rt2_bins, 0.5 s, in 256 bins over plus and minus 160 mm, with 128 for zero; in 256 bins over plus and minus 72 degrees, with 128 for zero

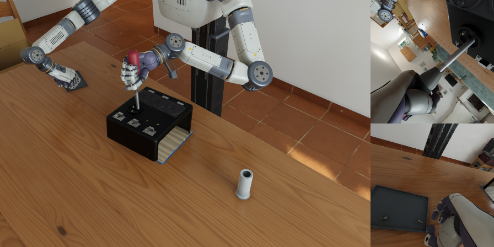R 561 -261 786, -4 -18 -98, -81 58 -7, 4, tips 17 33 107, 18 60 108, 7 43 74, -10 40 66, -21 39 60. L 590 228 1039, 86 50 -6, -48 85 20, 0, tips 36 -62 104, 19 -34 73, 6 -35 74, -8 -28 70, -21 -27 69. Base. Camera 1078 919 1611, -55 -50 -66, -67 74 0

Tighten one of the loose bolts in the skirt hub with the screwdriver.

0 128 128 128 128 128 128 245 128 128 128 128 128 128 128 128 128 128 128 128 128 128 128 128 127 127 128 128 128 255 128 128 128 128 128 128 128 128 128 128 128 128 128 128 128 128 128 128
